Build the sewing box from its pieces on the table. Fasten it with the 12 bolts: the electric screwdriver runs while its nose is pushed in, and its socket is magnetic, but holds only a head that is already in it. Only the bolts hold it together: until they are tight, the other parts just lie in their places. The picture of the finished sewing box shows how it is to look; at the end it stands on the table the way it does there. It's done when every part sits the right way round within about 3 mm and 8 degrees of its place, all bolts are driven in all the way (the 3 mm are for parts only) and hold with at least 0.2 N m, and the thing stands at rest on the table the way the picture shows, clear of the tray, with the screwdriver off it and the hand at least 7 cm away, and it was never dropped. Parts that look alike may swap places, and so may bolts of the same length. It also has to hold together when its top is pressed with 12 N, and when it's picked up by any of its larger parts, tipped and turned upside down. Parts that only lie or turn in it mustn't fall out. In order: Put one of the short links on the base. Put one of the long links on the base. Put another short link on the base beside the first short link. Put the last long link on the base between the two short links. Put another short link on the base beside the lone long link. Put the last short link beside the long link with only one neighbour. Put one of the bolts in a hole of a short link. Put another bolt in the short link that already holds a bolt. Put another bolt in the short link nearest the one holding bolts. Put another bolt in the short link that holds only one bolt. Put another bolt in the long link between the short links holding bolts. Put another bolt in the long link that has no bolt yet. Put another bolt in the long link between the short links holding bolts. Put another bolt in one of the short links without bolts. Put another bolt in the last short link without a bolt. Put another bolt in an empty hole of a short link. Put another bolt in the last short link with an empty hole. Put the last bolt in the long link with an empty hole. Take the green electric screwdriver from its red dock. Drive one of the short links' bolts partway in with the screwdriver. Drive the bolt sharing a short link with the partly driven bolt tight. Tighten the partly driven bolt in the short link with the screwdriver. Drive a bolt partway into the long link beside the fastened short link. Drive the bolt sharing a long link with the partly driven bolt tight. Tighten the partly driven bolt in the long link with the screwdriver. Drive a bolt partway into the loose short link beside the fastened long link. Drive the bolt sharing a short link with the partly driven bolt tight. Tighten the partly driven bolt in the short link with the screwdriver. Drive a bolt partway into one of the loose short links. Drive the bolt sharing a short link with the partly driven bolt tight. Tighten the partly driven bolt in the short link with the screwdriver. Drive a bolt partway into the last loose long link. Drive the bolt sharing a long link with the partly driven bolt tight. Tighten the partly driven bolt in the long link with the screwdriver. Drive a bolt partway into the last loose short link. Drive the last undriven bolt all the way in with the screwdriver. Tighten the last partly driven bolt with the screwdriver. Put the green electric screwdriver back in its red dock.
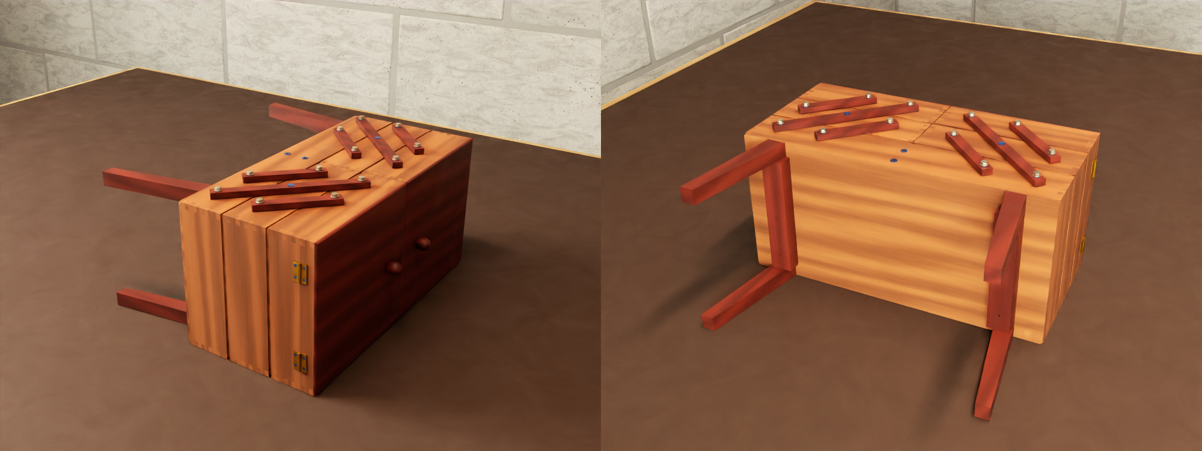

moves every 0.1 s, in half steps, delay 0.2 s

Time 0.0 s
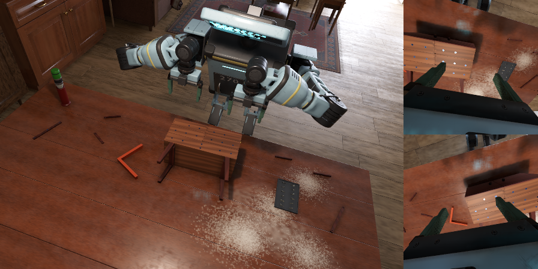C546 R501688484500600500595500470110e440668517 L560685456500600499596499470110e631659444

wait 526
R496502499500504500500
R486508498500508500500e489496515
R470518497500518500460e478490535 Le500500500
R451524495500530500460e470486554
R435532494500540500460e465480571
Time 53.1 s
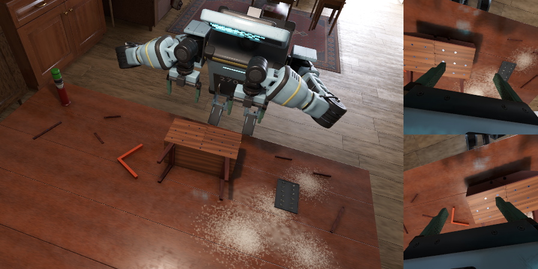C546 R499690483500600501594501466110e439667518 L560686456500600500596500470110e631660444

R422546494500548500460e464486579 Le498506499
R414548494500554500460
R410548492500556500463
R410548492500556500500
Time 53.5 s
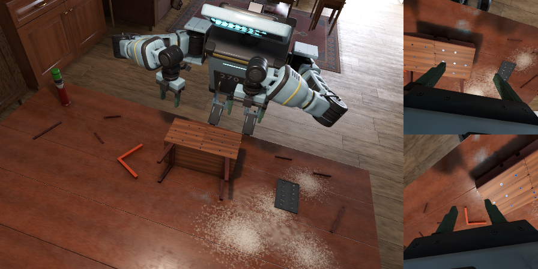C546 R484698482500600501578501438055e432664532 L560685456500600499596499470110e631658444

R412546493497556501500
R412548493499556502500 L501500498501500504500
R411548495500554500500 L501500498503500511500e523500501
R411548495500554500500 L500502494507500523460e547502502
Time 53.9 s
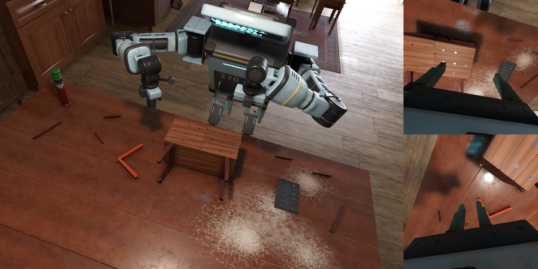C546 R464708480500600500545500411026e428669545 L560685456500600499596500470110e631659444

R411548495499556502500e495510530 L499504491511500537460
R413548491499556502500 L497504489516500549460
R413548489499556502500 L499502485519500559460
R413554491500556500500 L499504483521500565460
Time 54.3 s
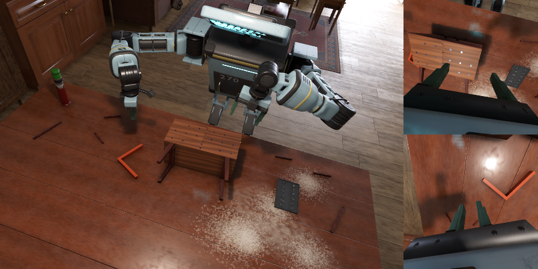C546 R444719479500600501505501400026e426672553 L560686454479598506593522471088e640662445

R413552491499554502500 L499500483521500567460e597582533
R413550491499554502500e499510496 L500498485521500565473
R414550492500556500500 L502496486521500565500
R421544492497552501500 L504492482521500565500
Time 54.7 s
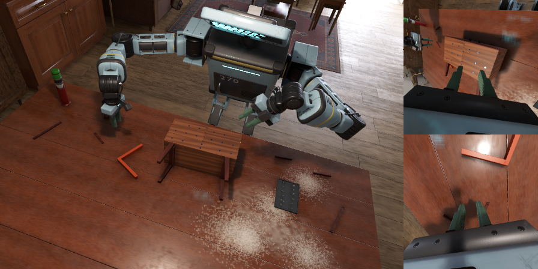C546 R425731477500600501464501407026e426676554 L560687451436574519571567478030e661678450

R432552495499546502500 L504496480521500565500
R445546495499536502500 L506494481520500563500
R461540496500524500500 L508494482518500556500
R480530498500514500500 L507496485513500544500
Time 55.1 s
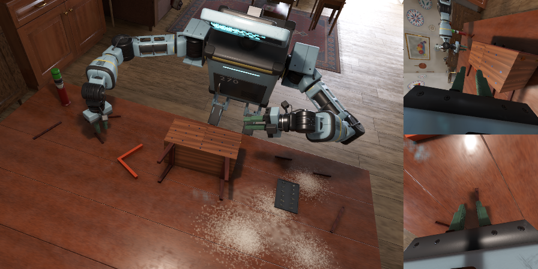C546 R409741476500600501432501427026e426678551 L561685447410532528531595490025e674697460

R492520498 L503498490509500530500
R498512499 L501498496505500516500
L500498500502500507500
hold
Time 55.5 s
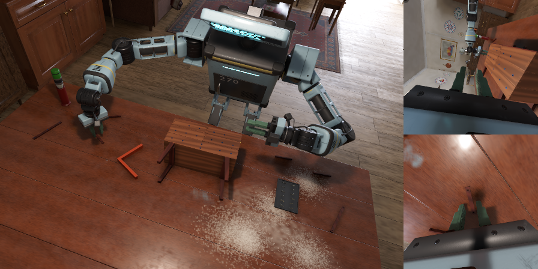C546 R405747476500600501425501433026e427680548 L562684445404503529502600499025e674711468

hold
hold
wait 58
R500504500
R501512498
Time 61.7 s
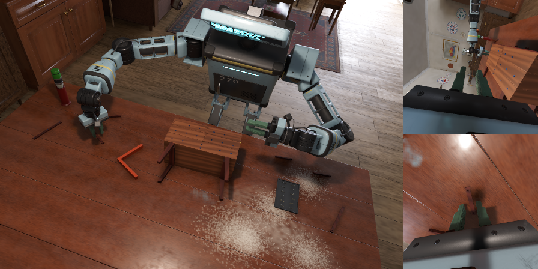C546 R405747476500600501426500433026e427680548 L562684445404501529501600499025e674713468

R501522496
R501530496500502500500
R501528498
R500520500
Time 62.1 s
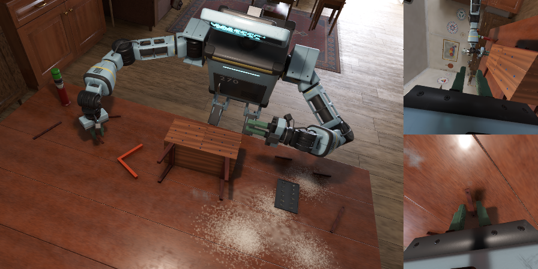C546 R405750475500600501426500433026e427681548 L562684445404501529501600499025e674713468

R500510500
hold
hold
R500500500500500500474
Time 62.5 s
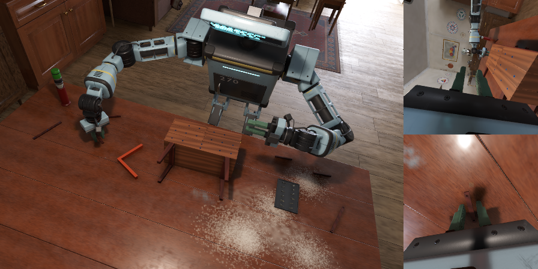C546 R405754475500600501425501434026e428683547 L562684445404501529501600499025e674713468

hold
hold
hold
hold
hold
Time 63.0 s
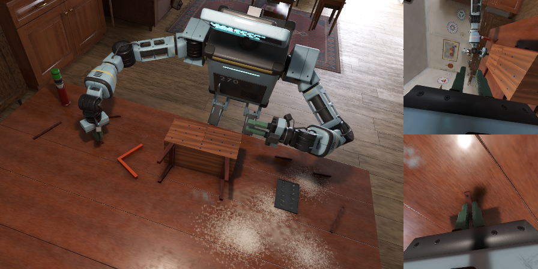C546 R405754475500600501425501434009e428683547 L562684445404501529501600499025e674713468

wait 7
R499496502
R499490502
R506480500499496497500
R515468499497492495500
R533456496495486490500
R551448493493478483500
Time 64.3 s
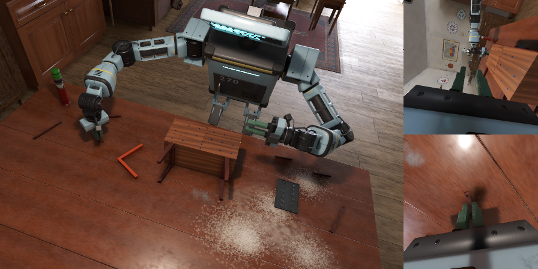C546 R405752475501600500426501433009e427682548 L562684445404501529501600499025e674713468

R568444492490468478500
R583442491487462475500
R592442489483458474500e497484516
R592442489480458471500
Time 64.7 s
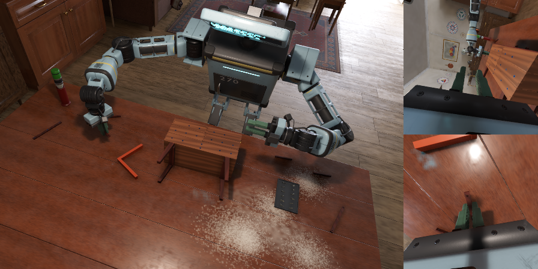C546 R416741474512599496438504422009e427680551 L562684445404501529501600499025e674713468

R594440488477458472500
R597440487475460473500 L500502500
R597438487473460473500
R595438490472462474500
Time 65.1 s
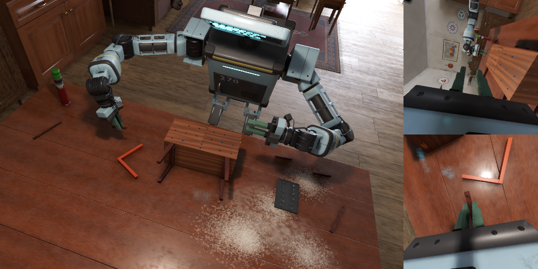C546 R436728471534593489466501406009e426677554 L562684445404501529501600499025e674712469

R594438488470464476500
R593440485466464475500
R595444484464466476500e501498496
R597448485463468478500
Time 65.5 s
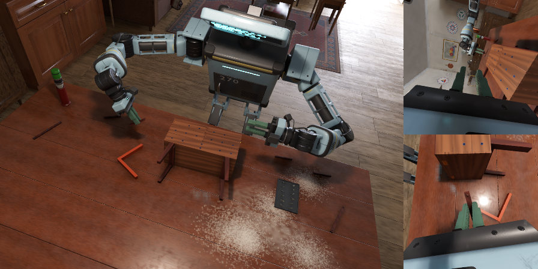C546 R457715469554582483493484401009e426677555 L562684445404501529501600499025e674712469

R597452487460470479500
R599462492459472478500
R603466493457474478500
R604470491457476478500e503518484
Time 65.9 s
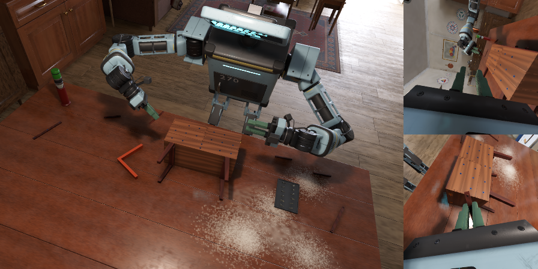C546 R478703466572566478512457411009e426678554 L562684445404501529501600499025e674712469

R605472487454480479500
R607472488454482481500
R606470490452484480500 L497498501
R604472489452486480500 L491500503
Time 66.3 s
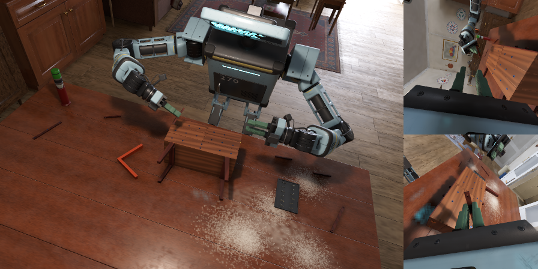C546 R501696464585545474518428433009e427682550 L562684445404501529501600499025e674712469

R602472488451488482500e521542454 L481500507
R600470488451490482500 L470500509
R592474489455494484500 L460500513
R578478491461498485500 L451502516
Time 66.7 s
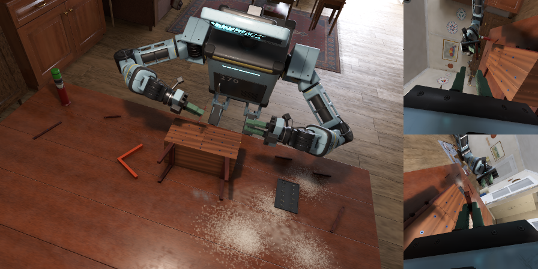C546 R524690461593523471512407465009e431691541 L560684445404501529501600499025e673713468

R558482495468498488500 L451500516e471500480
R536488499480498491500 L458500514
R517494499490500497500 L469500511
R506498500496500499500 L479500506
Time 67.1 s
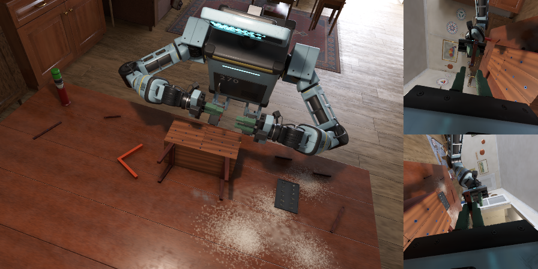C546 R541685460596503471502400495009e438702531 L550684449404501530501600499025e666713464

L489500503
hold
hold
hold
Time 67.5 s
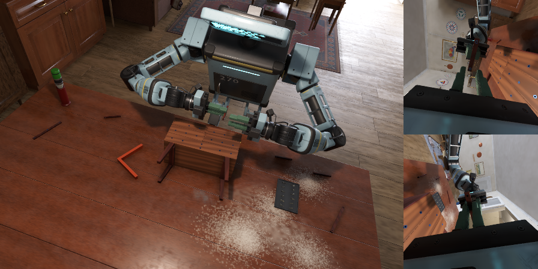C546 R543684460596500471500400500009e439704530 L545684450404501530501600499025e663713462

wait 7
L497500501
L491500503
L482498505502500501500
L477496507
L479498506
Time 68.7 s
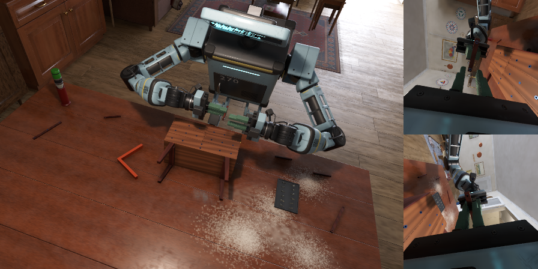C546 R543684460596500471500400500009e439704530 L544684450404501529501600499025e662713462

L486500504
L493500502
hold
hold
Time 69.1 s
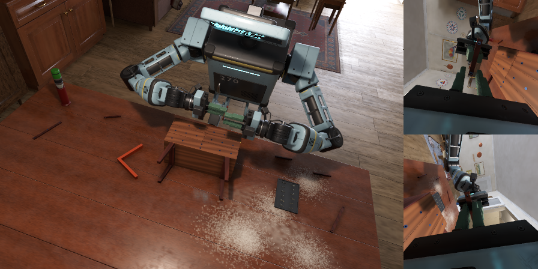C546 R543684460596500471500400500009e439704530 L540684452404500529500600500025e659714461

L500502500500500500476
hold
L500500500
hold
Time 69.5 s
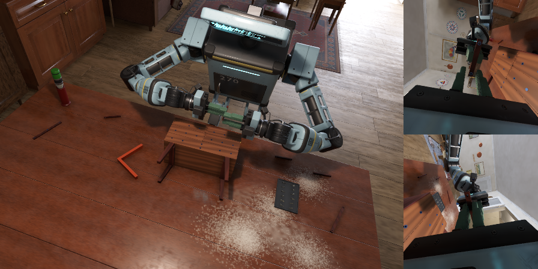C546 R543684460596500471500400500009e439704530 L540684452404500529500600500018e659714461

hold
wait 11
R501500498500500500515
hold
hold
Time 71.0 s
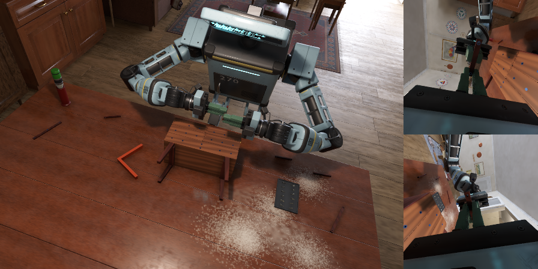C546 R543684460596500471500400500009e439704530 L540684452404500529500600500010e659714461

hold
R496500501
R488500505 L500502500501500498500
R479500508e488492519 L500504500502500494500
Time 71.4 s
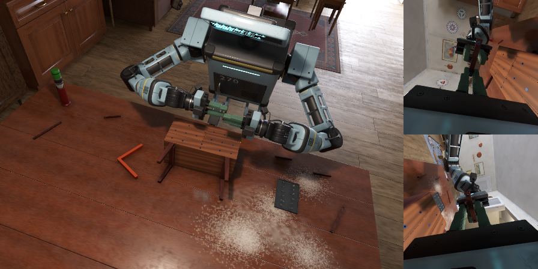C546 R543684459596500471500400500024e440704530 L540684452404500529500600500010e659714461

R465498512 L503508499502500486500
R446498517 L505514497504498474500
R432494522 L507520498506496462500
R425488524 L511526499508496450500e516416469
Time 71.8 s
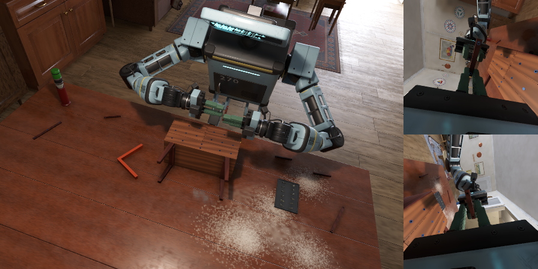C546 R539684461596500471500400500024e437703534 L540685452405505529505600501010e660711460

R428486523 L513532498510492442500
R440488519 L516534495509488438500
R458490512 L519534493508486435500
R475492507 L519532491508482435500
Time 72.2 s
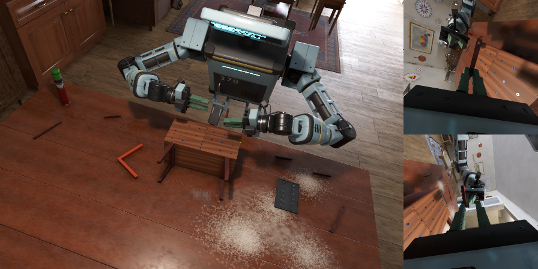C546 R523682466596500471500400500024e433702546 L542690451411536527539592508010e663695454

L519532491505480437500
L519532493503478438500
L521530494500476439500
L521528492498474441500e440436485
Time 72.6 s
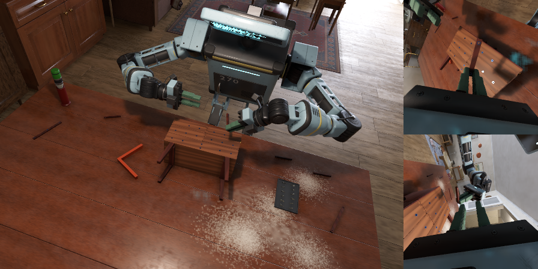C546 R517680468596500471500400500024e431700551 L546697449434572519575563520010e656679448

L521528492493472441500
L521526494493472443500
L516530495492476451500
L513532493491480462500
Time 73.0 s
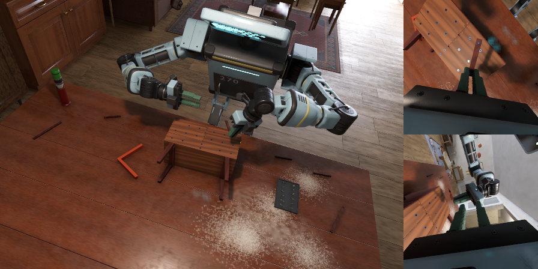C546 R517680468596500471500400500024e431701551 L551704448470595508589526537010e644666445

R500500500 L509532497493486475500
L506528500496494486500
L502522501
L500514500
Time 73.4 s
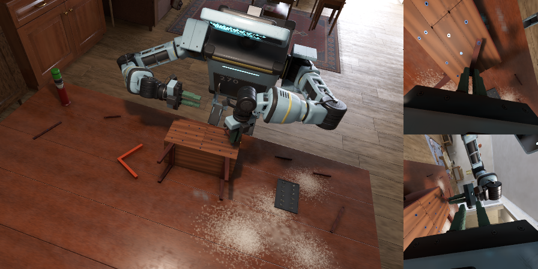C546 R517680468596500471500400500024e431700551 L554710446498600500587502550010e632662444

L499506502500500500500
hold
L500500500
hold
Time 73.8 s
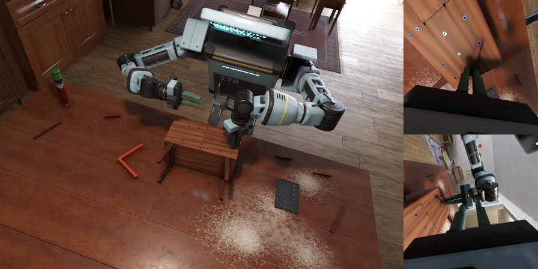C546 R517680468596500471500400500024e431700551 L554714447500600499586500550010e631663444

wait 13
L500502500
L500504500
L500508500
L500510500
L500508500
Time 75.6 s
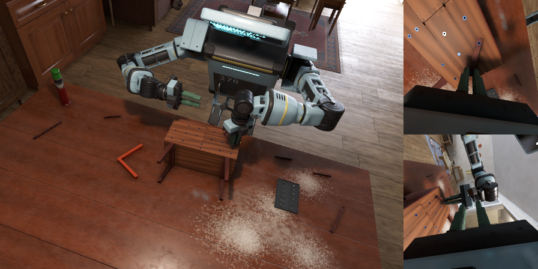C546 R517680468596500471500400500024e431700551 L554714447500600499586500550010e631663444

L502506501
hold
hold
hold
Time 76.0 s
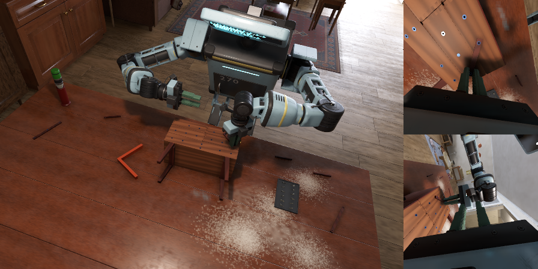C546 R517680468596500471500400500024e431700551 L554716447500600499586500550010e631664444

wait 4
L500500500500500500515
L500500500500500500509
hold
hold
hold
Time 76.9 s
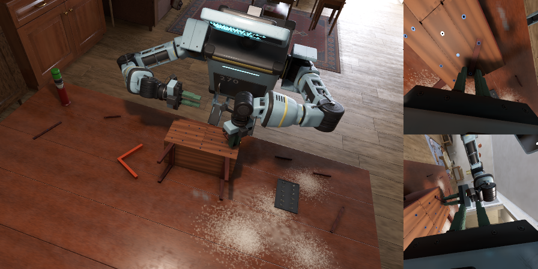C546 R517680468596500471500400500024e431700551 L555716447500600500586500550024e632664444

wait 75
L500496500
L500488500
L503476499500496500500
L506466494500490500508
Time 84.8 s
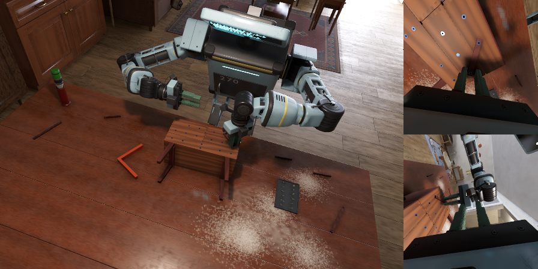C546 R517680468596500471500400500024e431700551 L555715447500600499586500550019e632664444

L521462486500482500500
L539464477500474500500e536476505
L556476463500466500500
L570490453500462500500
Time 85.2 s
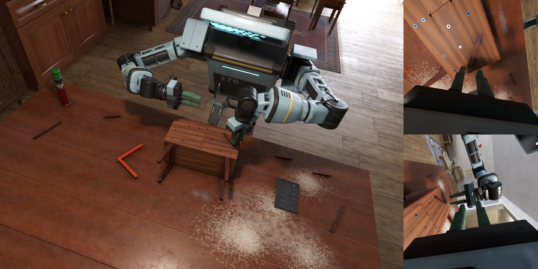C546 R517680468596500471500400500024e431700551 L558708444500600499581500559027e634661444

L580504446500460500500
L583506444500458500500
L583514449501458498500
L580522452501458498500
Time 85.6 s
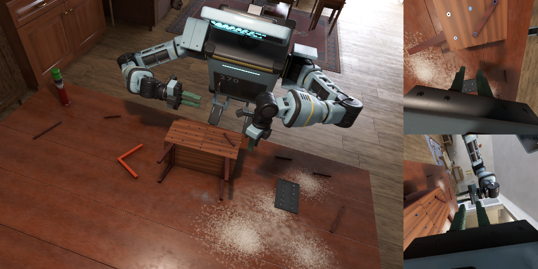C546 R517680468596500471500400500024e431700551 L573706434500600499561501580027e647660446

L578530451500458500500e560512521
L578536451500458500500
L581536450498458499500
L581536450500458500500
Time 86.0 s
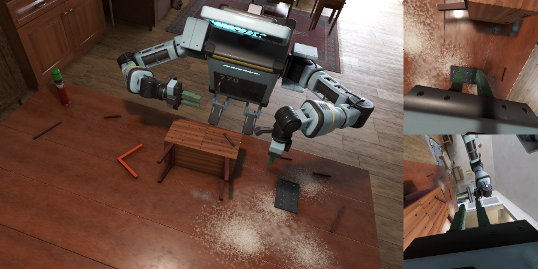C546 R517680468596500471500400500024e432700551 L591712423500600500532500595027e661663450

L581534448500458500500
L579532450500458500500
L581534450498456499500
L581536448498456499500
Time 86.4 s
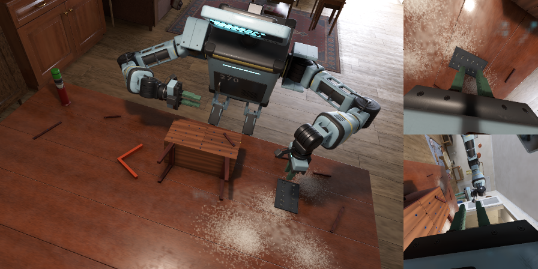C546 R517680468596500471500400500024e432699551 L609719412500600500501500600027e672667455

L583536451500458500500
L583534451500458500500e517506512
L583536449500458500500
L584534447499458497500
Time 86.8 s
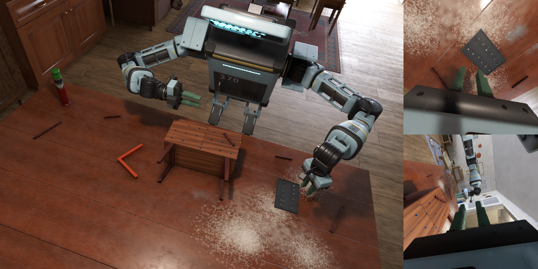C546 R517680468596500471500400500024e432699551 L627727402500600500468500595027e677671459

L584538447499456497500
L581538448498458499500
R501504492 L573538454500462500500
R500508481 L563538459500466500500
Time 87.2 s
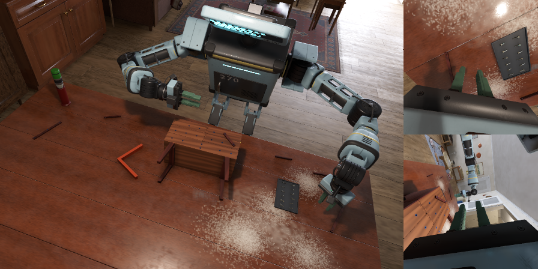C546 R517680468596500471500400500024e432699551 L646735390501600500439500580027e678673459

R501512471 L546536468498474499500
R505514466 L528534477498482499500
R504514468 L514524488498490499500
R502512473 L504516495
